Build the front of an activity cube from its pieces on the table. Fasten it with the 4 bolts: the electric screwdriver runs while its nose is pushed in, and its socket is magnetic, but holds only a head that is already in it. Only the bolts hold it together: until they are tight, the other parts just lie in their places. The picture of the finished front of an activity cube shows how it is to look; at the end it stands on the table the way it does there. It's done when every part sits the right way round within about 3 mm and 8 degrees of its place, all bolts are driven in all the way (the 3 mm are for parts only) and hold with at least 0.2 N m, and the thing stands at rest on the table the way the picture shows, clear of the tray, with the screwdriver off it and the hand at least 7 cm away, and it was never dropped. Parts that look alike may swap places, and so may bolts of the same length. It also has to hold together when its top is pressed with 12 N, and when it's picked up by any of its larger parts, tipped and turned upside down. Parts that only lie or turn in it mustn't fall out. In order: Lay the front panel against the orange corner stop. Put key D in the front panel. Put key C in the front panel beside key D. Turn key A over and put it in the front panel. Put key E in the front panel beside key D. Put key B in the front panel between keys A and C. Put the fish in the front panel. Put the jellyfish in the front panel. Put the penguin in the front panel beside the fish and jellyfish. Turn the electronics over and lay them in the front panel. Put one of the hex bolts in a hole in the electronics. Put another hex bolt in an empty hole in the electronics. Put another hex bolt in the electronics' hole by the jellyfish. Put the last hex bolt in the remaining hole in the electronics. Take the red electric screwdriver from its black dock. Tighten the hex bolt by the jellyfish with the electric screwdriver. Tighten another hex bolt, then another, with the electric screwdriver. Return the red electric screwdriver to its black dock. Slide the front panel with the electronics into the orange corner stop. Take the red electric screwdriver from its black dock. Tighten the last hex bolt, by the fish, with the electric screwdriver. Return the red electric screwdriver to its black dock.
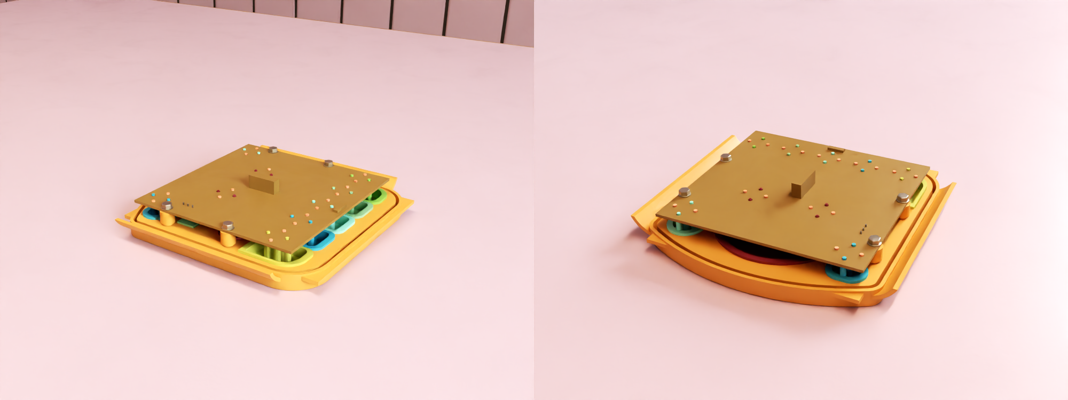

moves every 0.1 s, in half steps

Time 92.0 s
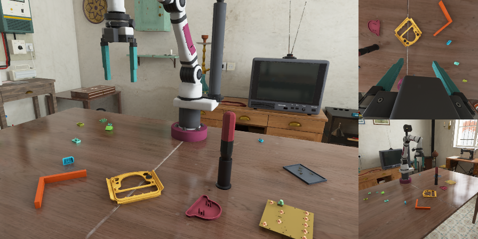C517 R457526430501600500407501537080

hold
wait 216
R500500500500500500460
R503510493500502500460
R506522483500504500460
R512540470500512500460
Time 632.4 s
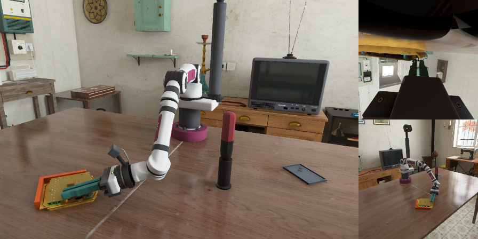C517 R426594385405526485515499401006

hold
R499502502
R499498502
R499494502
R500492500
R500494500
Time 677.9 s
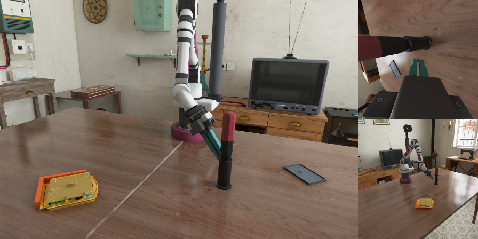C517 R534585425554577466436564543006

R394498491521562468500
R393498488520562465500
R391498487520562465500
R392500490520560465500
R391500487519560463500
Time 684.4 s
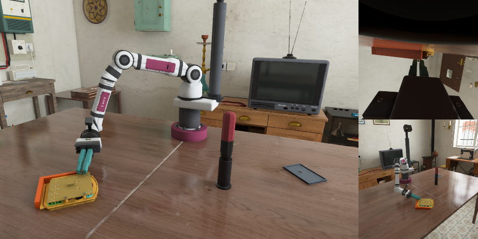C517 R427595414515527405599500515006

hold
R500500500
hold
R500502500
R498504499
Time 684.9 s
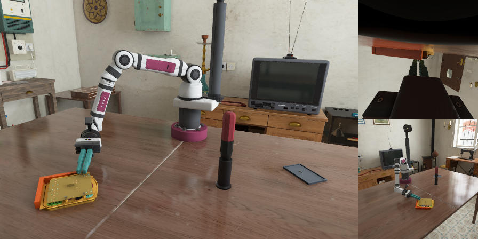C517 R427595414515527405599500515006

hold
R500502500
hold
hold
hold
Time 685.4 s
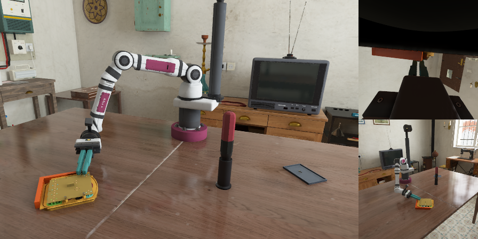C517 R427595414515527405599500515006

hold
hold
hold
hold
hold
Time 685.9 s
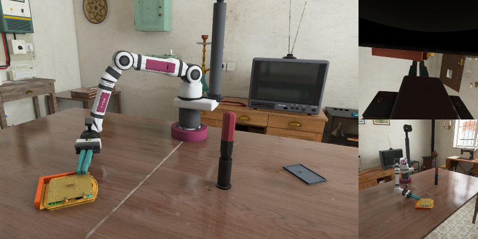C517 R427595414515527405599500515006

hold
hold
hold
hold
hold
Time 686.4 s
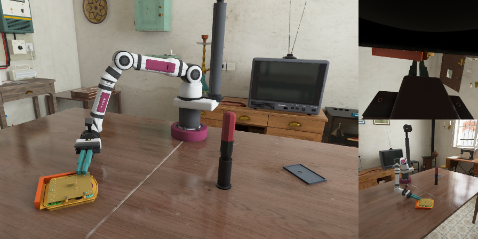C517 R427595414515527405599500515006

R500500500500500500514
R500500500500500500507
hold
hold
hold
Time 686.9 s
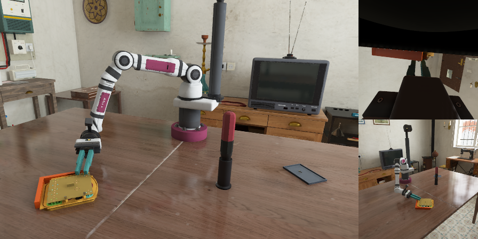C517 R427595414515527405599500515013

hold
hold
hold
hold
hold
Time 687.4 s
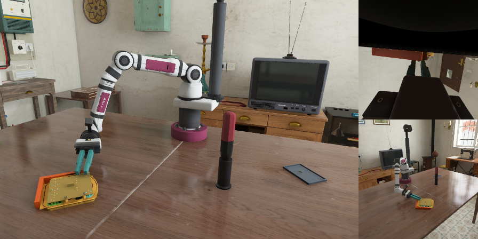C517 R427595414515527405599500515013

hold
hold
hold
hold
hold
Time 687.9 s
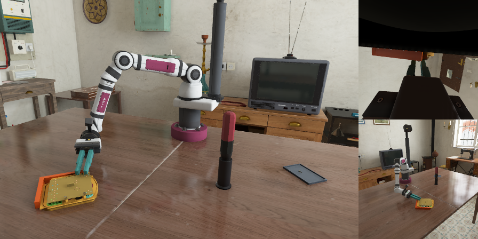C517 R427595414515527405599500515013

hold
hold
hold
hold
hold
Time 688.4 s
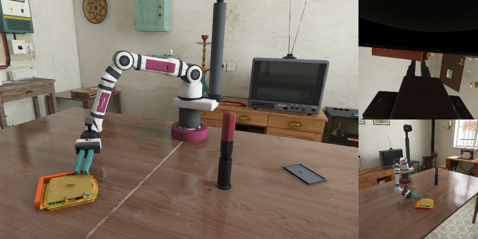C517 R427595414515527405599500515013

hold
hold
hold
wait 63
R499498502
R498486508501500503500
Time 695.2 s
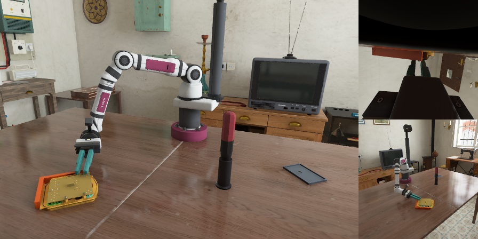C517 R427595414515527405599500515013

R506474516502496505500
R536466521507484519500
R571466524512472532500
R597474523513464539500
R609482517511462538500
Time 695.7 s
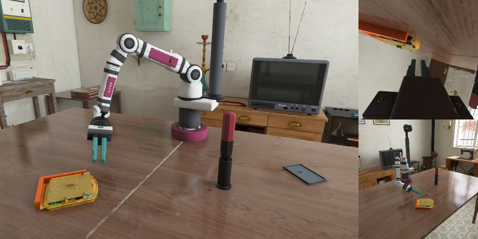C517 R442587419524540411592521534013

R616486512509460537500
R617490510507458536500
R617494508506454536500
R618496506504452535500
R619496505501450536500
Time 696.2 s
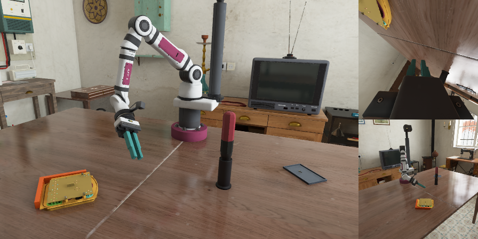C517 R469585421537554424566542562013

R618496506498450537500
R617496510496448538500
R617494514494446537500
R616494512493444534500
R618494506490442535500
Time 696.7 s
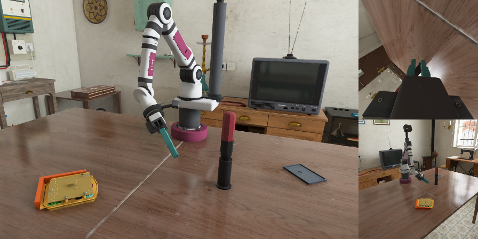C517 R503584423547568444509560580013

R616498506490440535500
R614500506488440534500
R613500508487438534500
R612496510487438534500
R614496511485438533500
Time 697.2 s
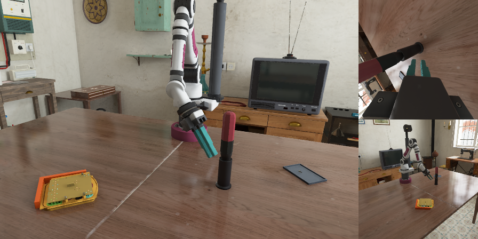C517 R532584424548579463449560562013

R615496509486438531500
R613498508486436531500
R609500508486436531500
R602502512489440528500
R593502512491446524500
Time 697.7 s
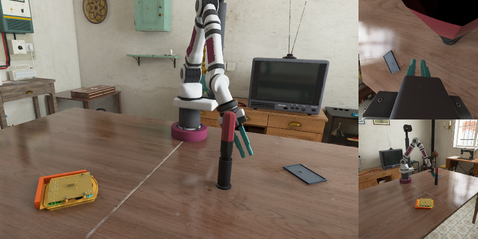C517 R560584427540589479412544517013

R583500507493452521500
R575496504493456519500
R574496508493458519500
R576500511494460517500
R583502512495456520500
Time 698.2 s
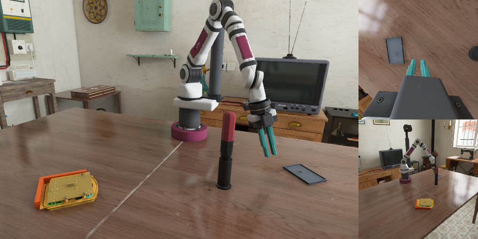C517 R579585429529595488406526479013

R590506511496450522500
R597510510499444526500
R601516511501442527500
R590526515501442527500
R574536517502444525500
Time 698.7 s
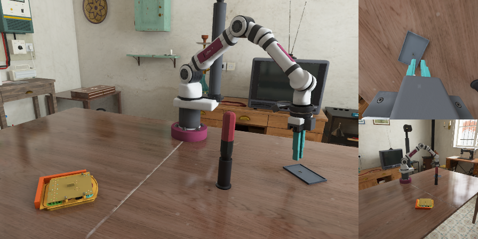C517 R603589431507600498424504435013

R545540512502460519500
R521538507502476510500
R505524503501490503500
hold
R500500500
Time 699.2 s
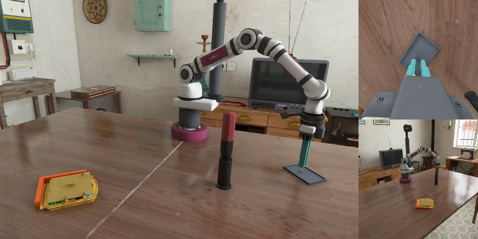C517 R607595433500600500435500424013

hold
hold
hold
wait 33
R499504502
R494512504
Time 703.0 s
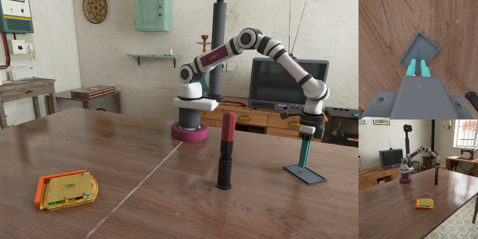C517 R607596433500600500435500424013

R490520507
R490524507
R493524506
R497520503
R497514501
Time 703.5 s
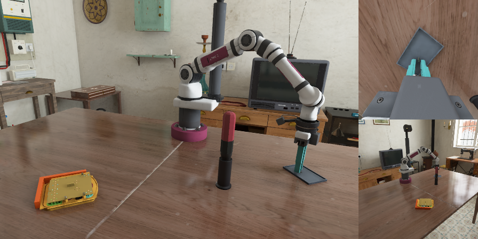C517 R605601434500600500435500424013

R500506500
hold
hold
R500500500500498500487
hold
